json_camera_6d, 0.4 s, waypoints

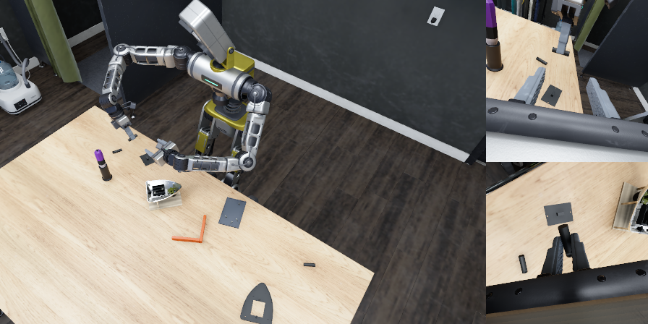R -537 -123 1782, 34 74 57, 58 31 -75, 14. L -409 -72 1688, -70 -36 62, 66 -65 37, 64. Base. Camera 2222, 5 -64 -76
{"right": {"position": [-0.537, -0.123, 1.782], "rotation": [0.738, -0.591, 0.327, 0.582, 0.311, -0.751], "gripper": 0.014}, "left": {"position": [-0.409, -0.072, 1.688], "rotation": [-0.267, -0.669, -0.693, 0.662, -0.650, 0.372], "gripper": 0.064}, "base": [0.000, 0.000, 0.000]}

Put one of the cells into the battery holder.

{"right": {"position": [-0.469, -0.100, 1.731], "rotation": [0.676, -0.642, 0.362, 0.589, 0.177, -0.788], "gripper": 0.011}, "left": {"position": [-0.408, -0.071, 1.688], "rotation": [-0.268, -0.671, -0.691, 0.661, -0.650, 0.374], "gripper": 0.064}, "base": [0.000, 0.000, 0.000]}
